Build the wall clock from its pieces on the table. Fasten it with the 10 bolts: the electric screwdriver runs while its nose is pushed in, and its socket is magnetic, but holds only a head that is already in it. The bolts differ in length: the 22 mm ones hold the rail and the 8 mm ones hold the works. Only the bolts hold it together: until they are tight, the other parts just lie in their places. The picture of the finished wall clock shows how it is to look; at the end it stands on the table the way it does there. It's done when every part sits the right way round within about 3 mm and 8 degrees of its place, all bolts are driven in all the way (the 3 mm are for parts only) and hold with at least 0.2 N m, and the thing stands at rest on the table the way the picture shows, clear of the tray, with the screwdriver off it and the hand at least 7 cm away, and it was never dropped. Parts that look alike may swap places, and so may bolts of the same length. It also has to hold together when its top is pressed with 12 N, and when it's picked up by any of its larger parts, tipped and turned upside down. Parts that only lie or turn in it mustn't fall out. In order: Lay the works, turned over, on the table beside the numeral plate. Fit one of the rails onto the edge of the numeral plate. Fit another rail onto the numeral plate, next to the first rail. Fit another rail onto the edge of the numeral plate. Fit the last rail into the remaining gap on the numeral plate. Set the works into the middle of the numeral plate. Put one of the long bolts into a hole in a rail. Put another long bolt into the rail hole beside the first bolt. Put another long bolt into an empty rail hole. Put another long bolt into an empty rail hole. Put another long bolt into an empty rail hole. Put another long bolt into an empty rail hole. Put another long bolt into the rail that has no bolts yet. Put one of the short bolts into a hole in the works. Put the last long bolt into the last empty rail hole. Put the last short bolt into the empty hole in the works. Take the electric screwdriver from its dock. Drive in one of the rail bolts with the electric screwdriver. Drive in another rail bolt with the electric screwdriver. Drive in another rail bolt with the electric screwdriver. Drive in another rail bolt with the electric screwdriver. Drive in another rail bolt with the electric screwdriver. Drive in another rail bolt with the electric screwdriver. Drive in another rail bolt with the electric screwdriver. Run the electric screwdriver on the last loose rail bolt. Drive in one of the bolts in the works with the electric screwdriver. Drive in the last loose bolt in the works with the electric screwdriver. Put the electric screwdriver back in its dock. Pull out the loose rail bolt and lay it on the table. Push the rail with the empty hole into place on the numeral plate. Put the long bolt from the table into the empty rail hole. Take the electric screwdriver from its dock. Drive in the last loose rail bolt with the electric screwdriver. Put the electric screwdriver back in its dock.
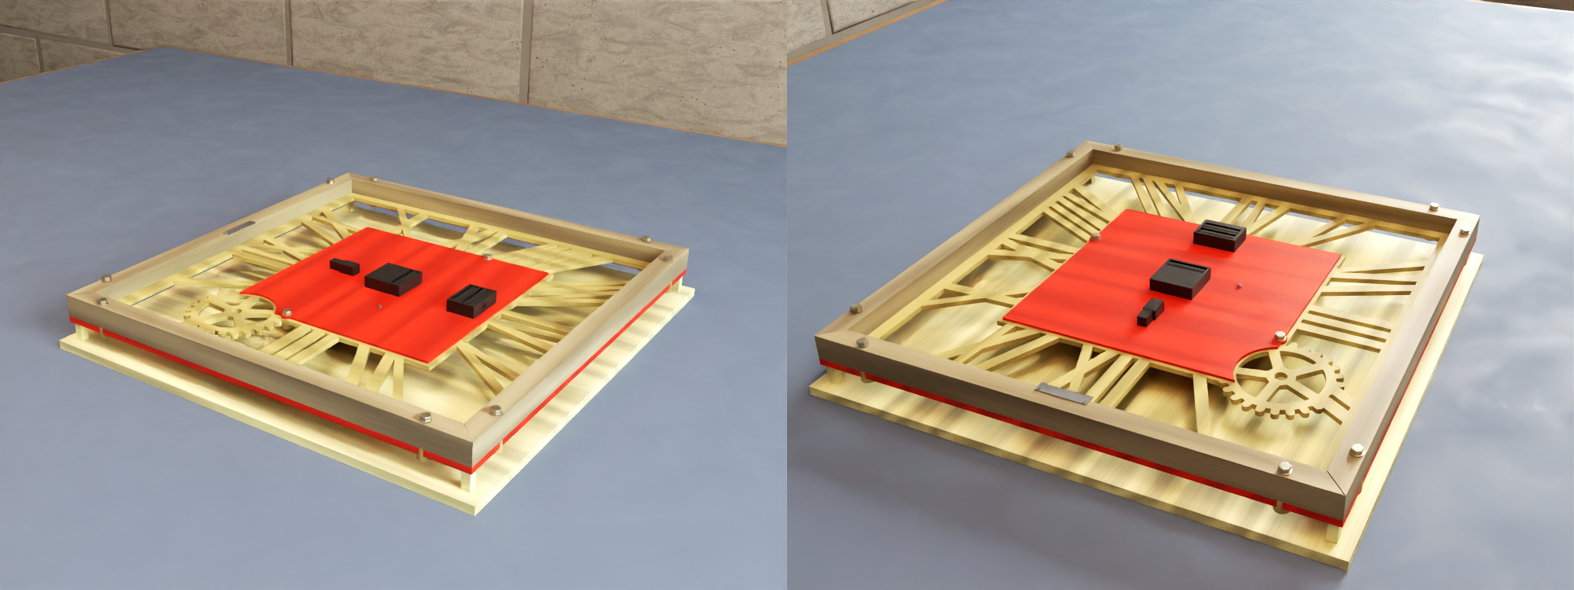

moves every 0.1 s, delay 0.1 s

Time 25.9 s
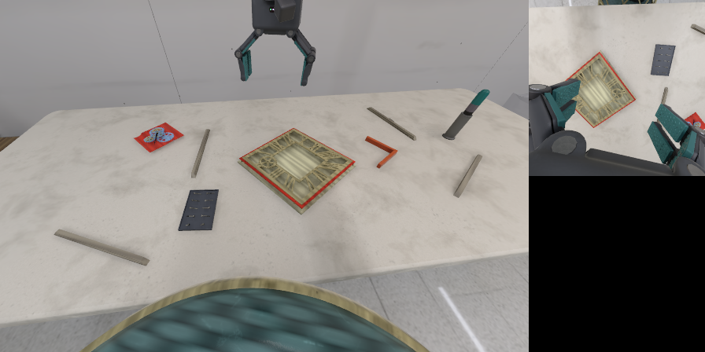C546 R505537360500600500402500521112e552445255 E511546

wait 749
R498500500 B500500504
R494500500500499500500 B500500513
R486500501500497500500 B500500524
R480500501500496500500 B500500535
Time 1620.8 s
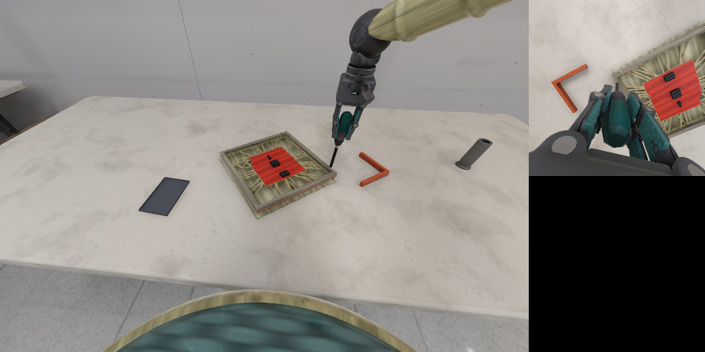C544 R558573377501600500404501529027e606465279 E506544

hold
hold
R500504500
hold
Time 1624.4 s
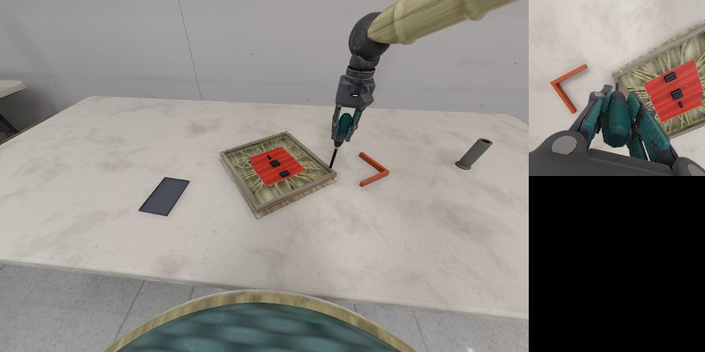C544 R558575377501600500404501529027e606465280 E506544

hold
hold
R500505500
hold
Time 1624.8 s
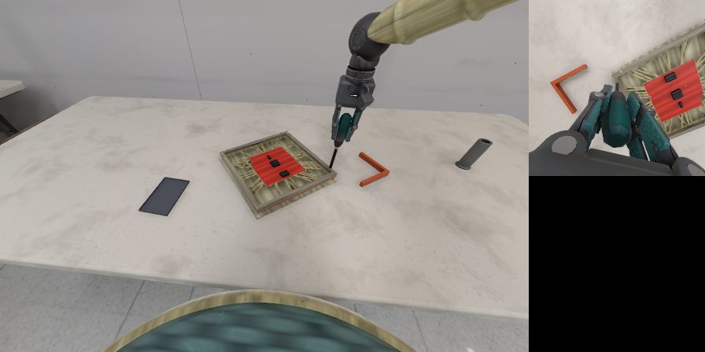C544 R558575377501600500404501529027e606465280 E506544

hold
hold
hold
hold
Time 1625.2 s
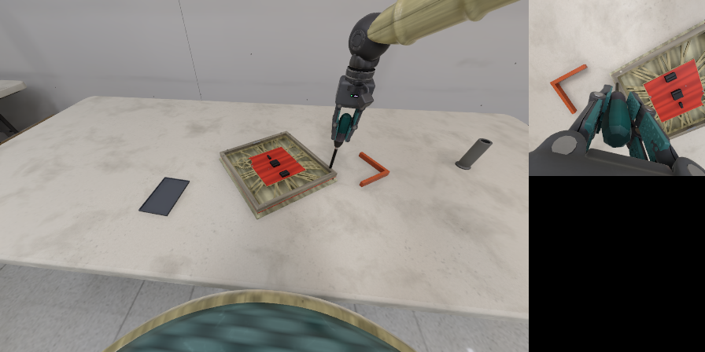C544 R558575377501600500404501529027e606465280 E506544

hold
hold
R500505500
hold
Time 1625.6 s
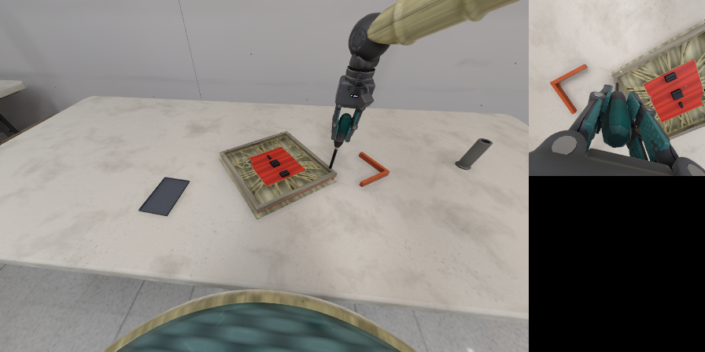C544 R558575377501600500404501529027e606465280 E506544

hold
hold
hold
hold
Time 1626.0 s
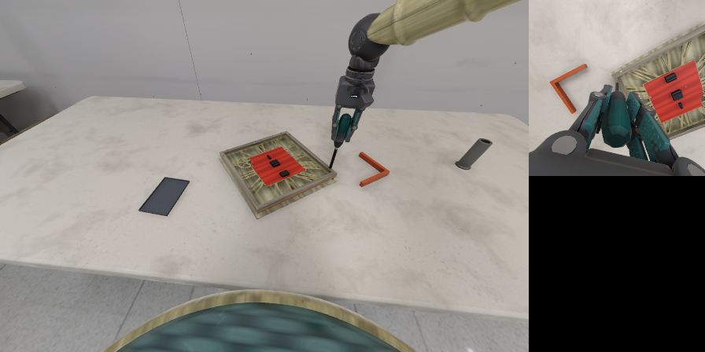C544 R558575377501600500404501529027e606465280 E506544

hold
hold
R500505500
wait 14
Re327447484
hold
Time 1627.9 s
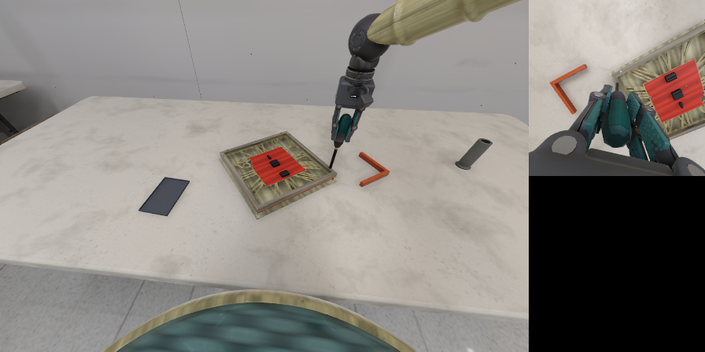C544 R557575377500600500404500529027e599462279 E506544

R497499501500500500500
hold
hold
hold
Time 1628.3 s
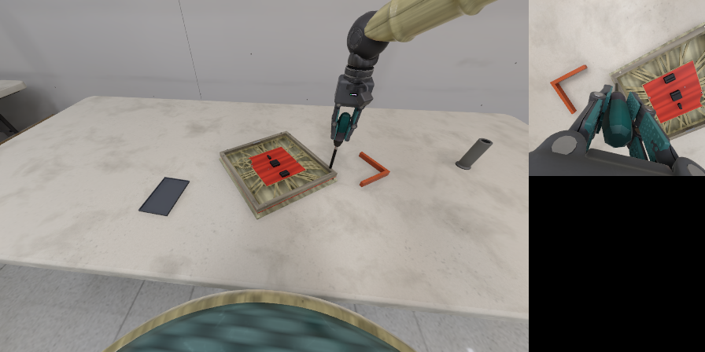C544 R557575377500600499404500528027e600462279 E506544

hold
R499502500
hold
hold
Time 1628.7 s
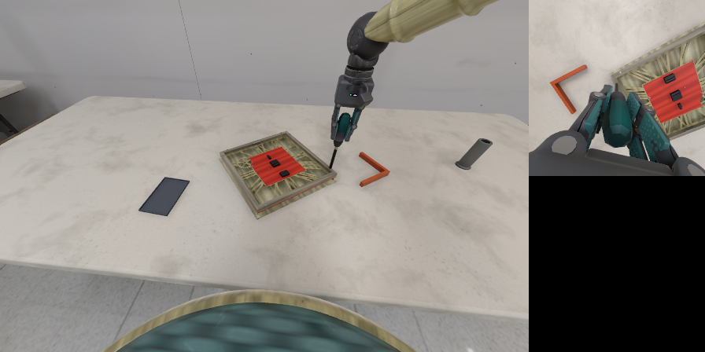C544 R557574377501600499404501528027e600462279 E506544

hold
hold
hold
hold
hold
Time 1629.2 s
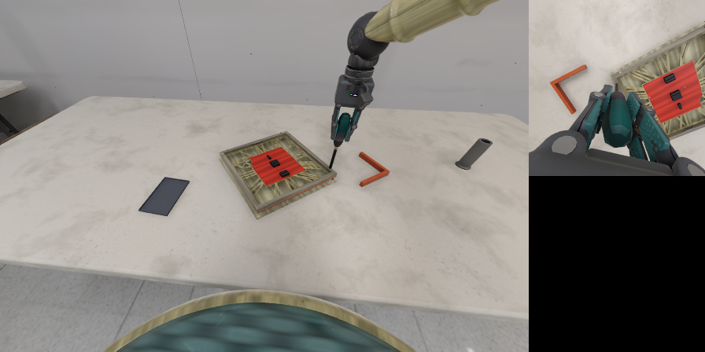C544 R557574377501600499404501528027e600462279 E506544

hold
hold
hold
hold
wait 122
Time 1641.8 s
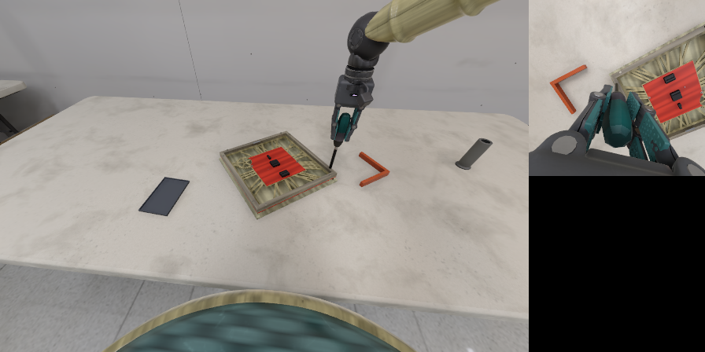C544 R557574377501600499404501528027e600462279 E506544

hold
hold
hold
hold
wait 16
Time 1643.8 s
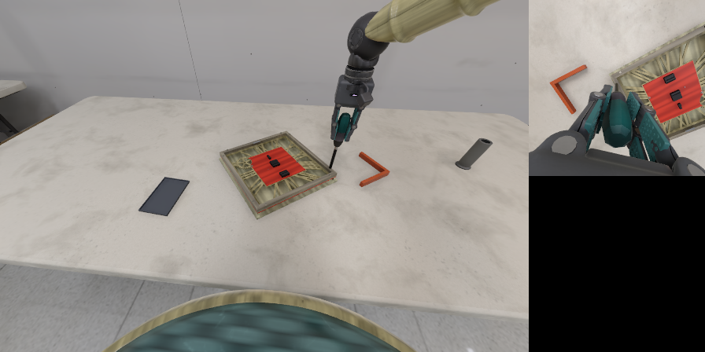C544 R557574377501600499404501528027e600462279 E506544

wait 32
R499503500
hold
R499504500
hold
hold
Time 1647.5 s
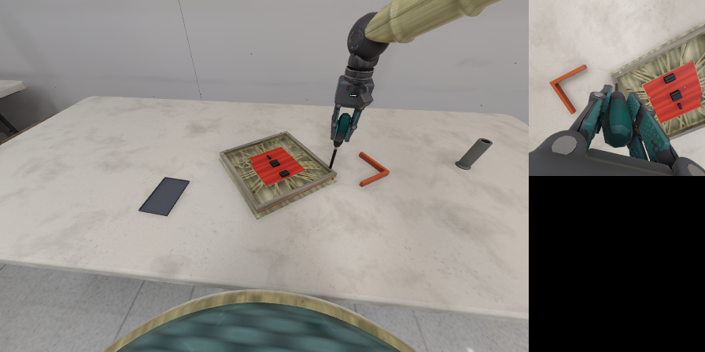C544 R557575377501600500404501528027e600462279 E506544

hold
R499504500
hold
hold
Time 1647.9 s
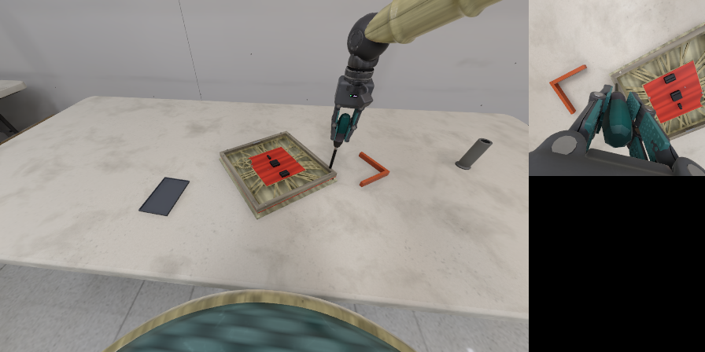C544 R557575377501600500404501528027e600462279 E506544

R499504500
hold
hold
R499504500
hold
hold
hold
R499505500
hold
R499504500
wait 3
Re431474493
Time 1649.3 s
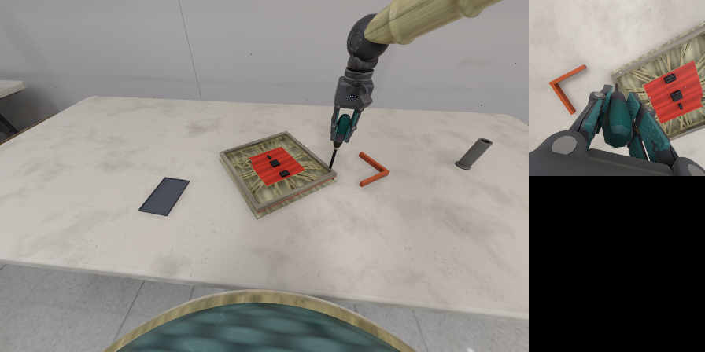C544 R557575377501600500404501528027e599462279 E506544

hold
hold
hold
hold
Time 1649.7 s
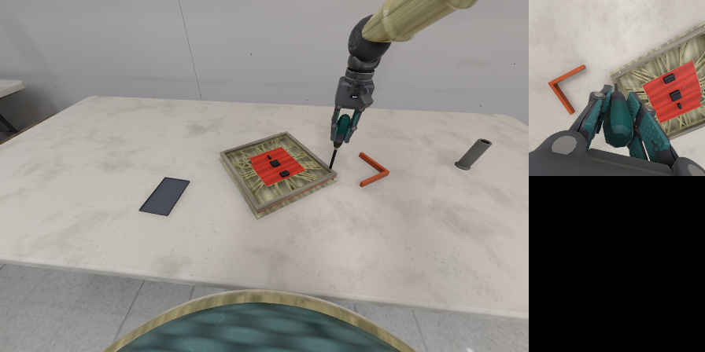C544 R557575377501600500404501528027e582455277 E506544

hold
hold
hold
hold
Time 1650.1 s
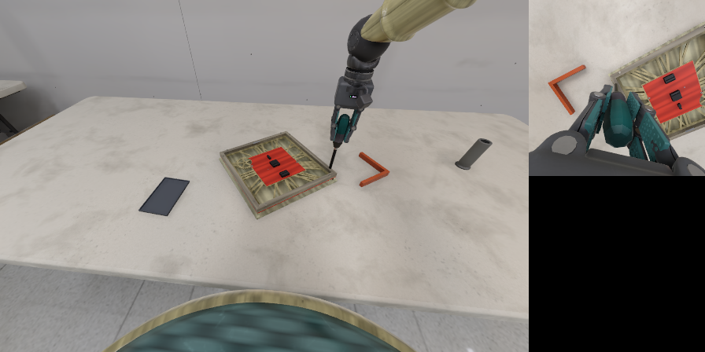C544 R557575377501600499404501528027e582455277 E506544

hold
hold
hold
hold
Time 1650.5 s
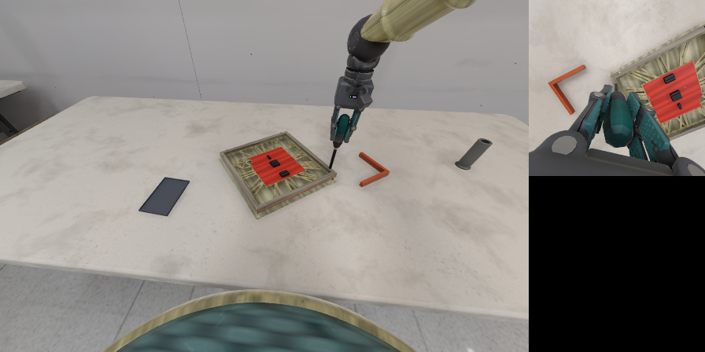C544 R557575377500600499404500528027e582456277 E506544

hold
hold
hold
hold
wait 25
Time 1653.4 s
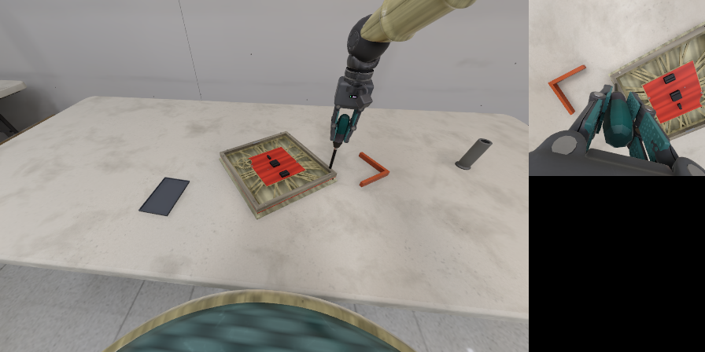C544 R557575377500600499404500528027e582456277 E506544

hold
hold
hold
hold
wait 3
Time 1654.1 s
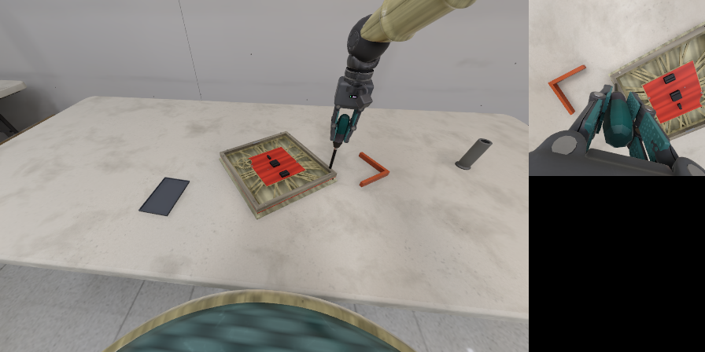C544 R557575377500600499404500528027e582456277 E506544

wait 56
R500503500
R500491500
R500477500
R508467501
R518463503e512497485
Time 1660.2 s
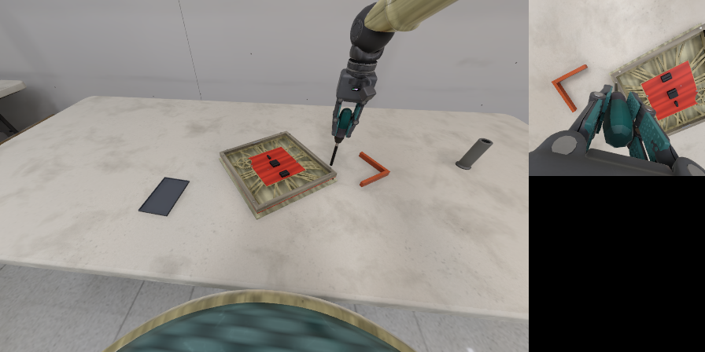C544 R558567377500600500404500528027e583454273 E506544

R533473505
R547485507
R553493506e528507496
R553496504
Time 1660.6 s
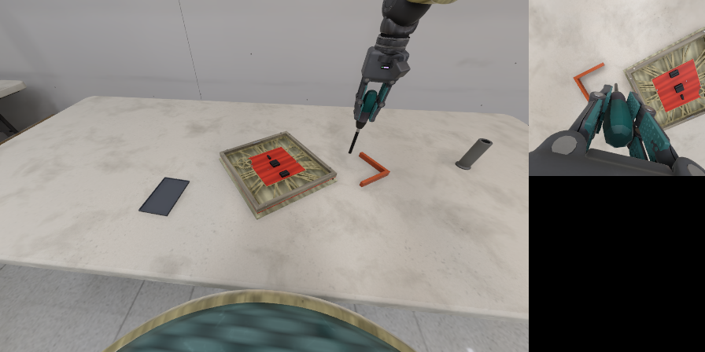C544 R576559379499600499404499528027e593456269 E506544

R552496504e526509496
R553494505
R554493504
R552493502e524509495
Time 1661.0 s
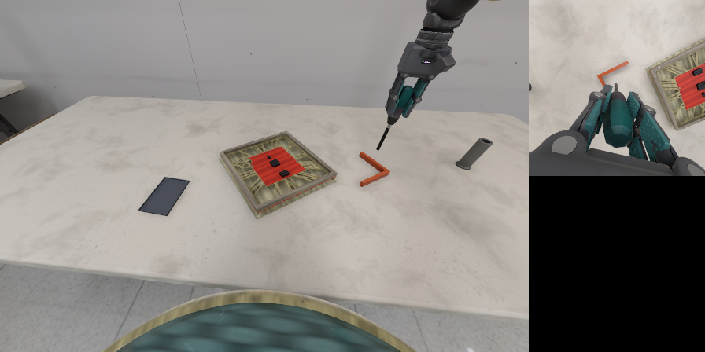C544 R599557380499600499404499528027e604459267 E506544

R550493502
R548494505
R547494507e520511502
R548492507
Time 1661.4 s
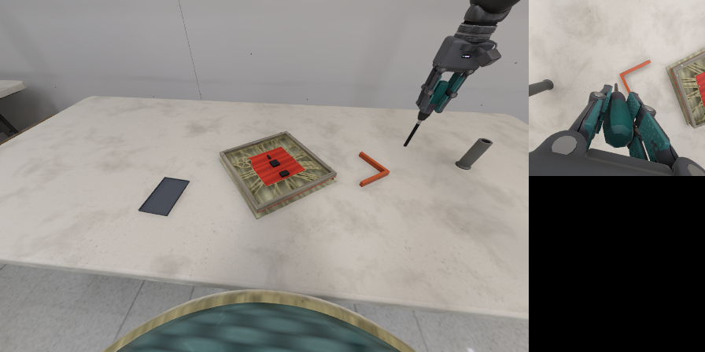C544 R621554382499600499404500528027e614464266 E506544

R550491507
R551492506
R551493506e519514505
R552493506
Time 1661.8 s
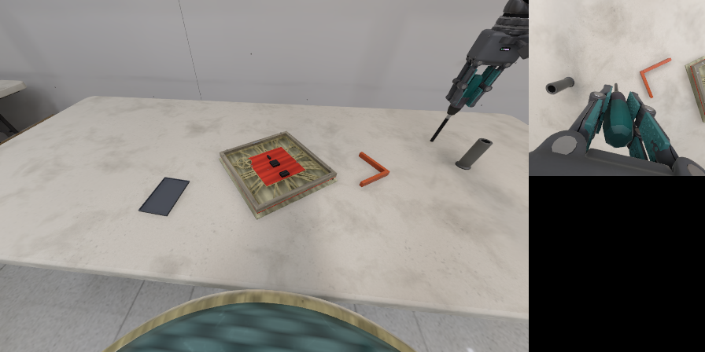C544 R643551384499600499404500528027e623470268 E506544

R551493506
R550493506e516517509
R550492506
R552492506
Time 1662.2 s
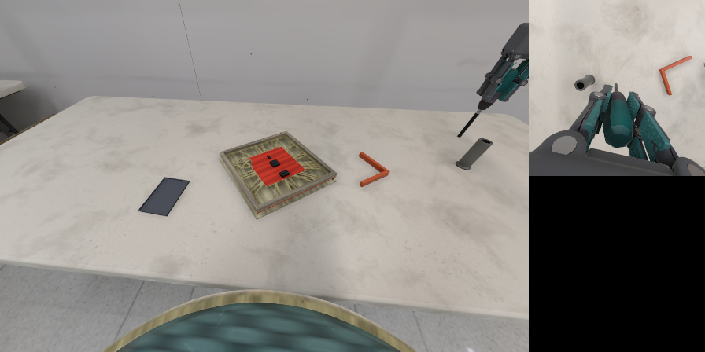C544 R666549386499600499404499528027e630478272 E506544

R551493507
R550494506
R540506504e514520513
R528521502
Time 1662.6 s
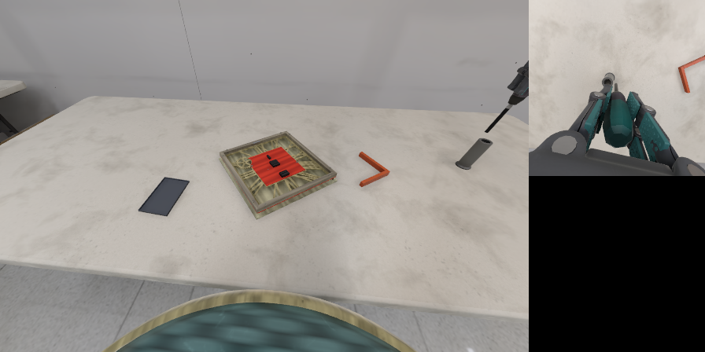C544 R687548388499600499404499528027e636487280 E506544

R514532501
R503536501
R498536500
R499534500
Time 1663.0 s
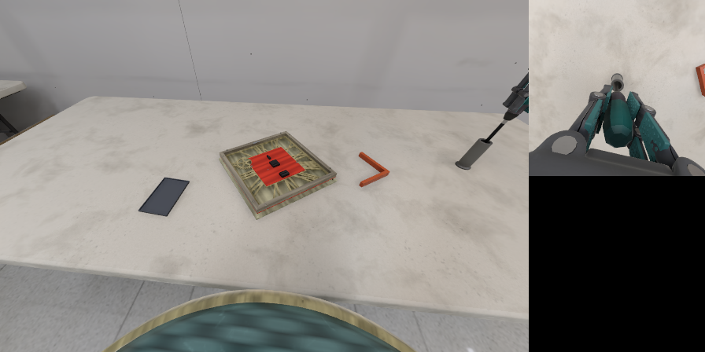C544 R691564388500600499404500528027e640491281 E506544

R500528499
R499521498e507506497
R498511498
hold
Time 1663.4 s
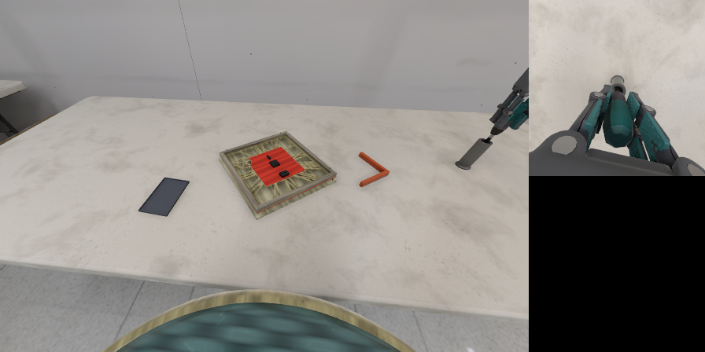C544 R691574388500600499404500528027e642494280 E506544

hold
R499498500
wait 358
R499499500
R498501500
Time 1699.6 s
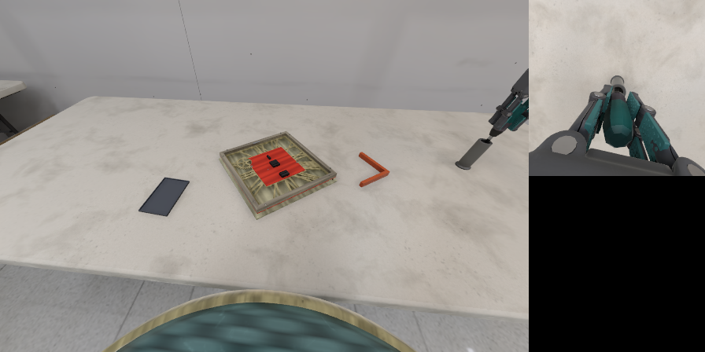C544 R691574388500600500404500528027e642494281 E506544

R498503500
R498504500499500501500
R499503501
R499503501499500501500
